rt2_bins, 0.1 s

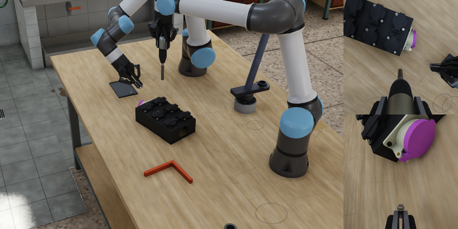R 421 -267 841, -49 49 -73, 77 -15 -62, 3. L 342 -164 1076, 2 1 -100, 63 -78 0, 34. Camera 1084 1538 1946, -35 -76 -55, -91 41 2

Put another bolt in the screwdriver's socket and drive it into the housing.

0 126 131 128 141 127 136 243 128 128 128 128 128 128 183
